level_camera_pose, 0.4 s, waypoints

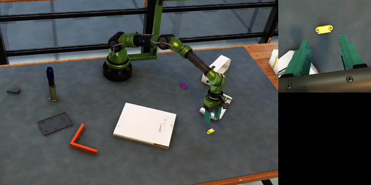R 435 1156 1097, 9 98 -15, -85 0 -53, 51. Camera 1243, 5 68 73, 100 -7 0
R609789524509598485415500447051

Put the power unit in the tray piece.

R611806522509598485415500448045
